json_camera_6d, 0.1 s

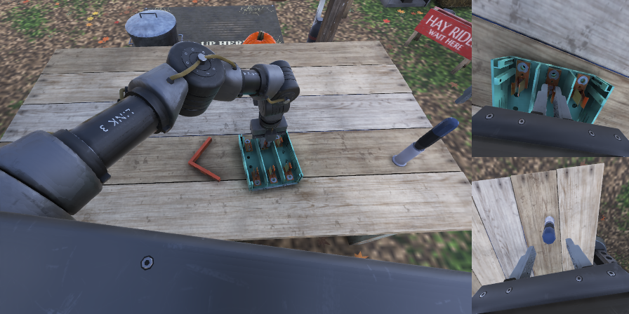R 598 -121 541, 0 50 87, 17 85 -49, 60. L 105 -50 776, 0 50 87, 99 -15 8, 13. Base. Head 7 60. Camera 687, 0 -50 -87
{"right": {"position": [0.598, -0.121, 0.541], "rotation": [0.986, -0.144, 0.084, 0.167, 0.854, -0.493], "gripper": 0.060}, "left": {"position": [0.105, -0.050, 0.776], "rotation": [-0.169, -0.856, 0.489, 0.986, -0.148, 0.081], "gripper": 0.013}, "base": [0.000, 0.000, 0.000], "head": [0.122, 1.049]}

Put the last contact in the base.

{"right": {"position": [0.598, -0.121, 0.541], "rotation": [0.986, -0.144, 0.084, 0.167, 0.854, -0.493], "gripper": 0.060}, "left": {"position": [0.105, -0.048, 0.779], "rotation": [-0.169, -0.856, 0.488, 0.986, -0.149, 0.080], "gripper": 0.003}, "base": [0.000, 0.000, 0.000], "head": [0.122, 1.049]}
